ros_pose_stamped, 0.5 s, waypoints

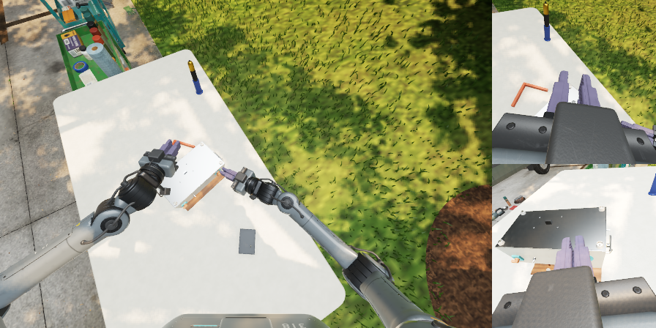R 465 89 1025, 49 82 -28, 86 -51 0, 6. L 506 247 1187, 89 -16 -42, -18 -98 0, 18. Base. Head 0 69. Camera 216 0 1758, 36 0 -93, 0 -100 0
right_pose: {position: {x: 0.4649, y: 0.0889, z: 1.0253}, orientation: {x: -0.697, y: -0.395, z: -0.520, w: 0.297}}
right_gripper: {position: 0.0061}
left_pose: {position: {x: 0.5062, y: 0.2467, z: 1.1871}, orientation: {x: 0.839, y: -0.078, z: 0.536, w: 0.048}}
left_gripper: {position: 0.0181}
base: {forward: 0.0000, left: 0.0000, turn_left: 0.000}
head: {pan: 0.001, tilt: 1.200}

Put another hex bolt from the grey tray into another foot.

right_pose: {position: {x: 0.5307, y: 0.1090, z: 0.9991}, orientation: {x: -0.626, y: -0.370, z: -0.602, w: 0.328}}
right_gripper: {position: 0.0000}
left_pose: {position: {x: 0.5063, y: 0.2469, z: 1.1872}, orientation: {x: 0.840, y: -0.078, z: 0.535, w: 0.048}}
head: {pan: 0.000, tilt: 1.200}
